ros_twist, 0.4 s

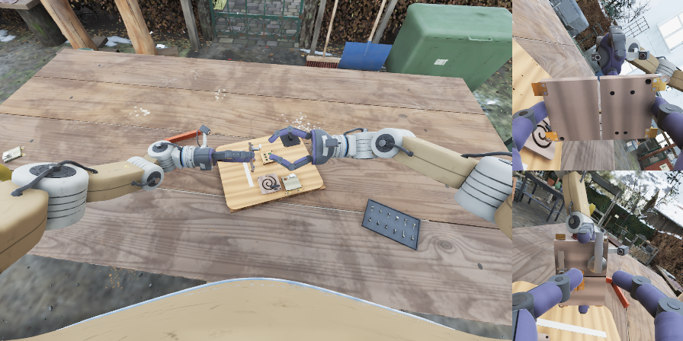R 444 -48 171, -2 100 -1, 87 3 49, 28, tips 0 -23 146, 0 22 147. L 441 17 135, -1 -100 0, -50 0 87, 95, tips 0 58 146, 0 -54 147. Base. Head 0 57. Camera 91 -1 612, 54 0 -84, 0 -100 0

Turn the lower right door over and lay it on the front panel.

right_twist: {linear: {x: 0.004, y: 0.060, z: 0.000}, angular: {x: -0.05, y: -0.02, z: 0.07}}
right_gripper: {position: 0.028}
right_thumb: {thumb_x: 0.000, thumb_y: 0.000, thumb_z: 0.000}
right_index: {index_x: 0.000, index_y: 0.000, index_z: 0.000}
left_twist: {linear: {x: 0.000, y: 0.000, z: 0.000}, angular: {x: 0.00, y: 0.00, z: 0.00}}
left_gripper: {position: 0.081}
left_thumb: {thumb_x: 0.000, thumb_y: 0.000, thumb_z: 0.000}
left_index: {index_x: 0.000, index_y: 0.000, index_z: 0.000}
cmd_vel: {linear: {x: 0.000, y: 0.000}, angular: {z: 0.000}}
head: {pan: 0.00, tilt: 0.00}
